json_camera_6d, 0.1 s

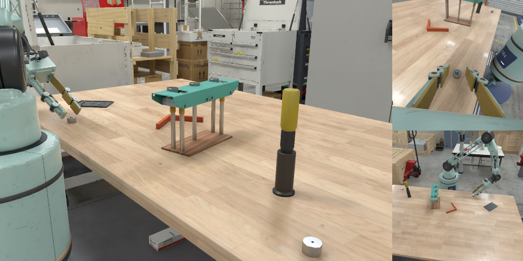R -454 -77 1335, 66 73 -17, -50 25 -83, 56. Base. Camera 371, 0 -96 -30
{"arm": {"position": [-0.454, -0.077, 1.335], "rotation": [0.559, -0.638, -0.530, -0.496, 0.254, -0.830], "gripper": 0.056}, "base": [0.000, 0.000, 0.000]}

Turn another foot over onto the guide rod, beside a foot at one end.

{"arm": {"position": [-0.454, -0.072, 1.336], "rotation": [0.559, -0.637, -0.530, -0.496, 0.255, -0.830], "gripper": 0.056}, "base": [0.000, 0.000, 0.000]}
